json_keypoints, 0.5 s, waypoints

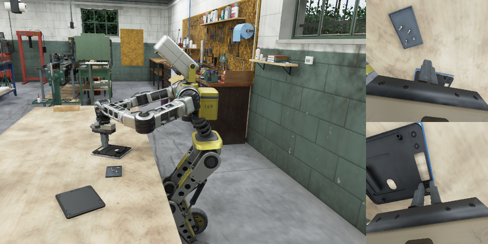R 545 -8 787, 0 -1 -100, 94 -34 0, 15. L 489 239 874, 0 0 -100, 94 -35 0, 0. Base. Camera 171 1607 1395, -6 -96 -28, -100 6 2
{"right": {"points": [544.8, -7.3, 906.8, 528.6, -2.0, 786.8, 561.4, -14.0, 786.9]}, "left": {"points": [489.2, 238.9, 993.6, 498.4, 235.8, 873.6, 479.7, 242.8, 873.7]}, "base": [0.0, 0.0, 0.000]}

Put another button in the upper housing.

{"right": {"points": [545.3, -7.3, 905.9, 522.0, 0.6, 785.8, 569.0, -16.5, 786.0]}, "left": {"points": [489.5, 239.0, 993.4, 498.8, 235.8, 873.3, 479.7, 242.8, 873.4]}, "base": [0.1, 0.0, 0.000]}
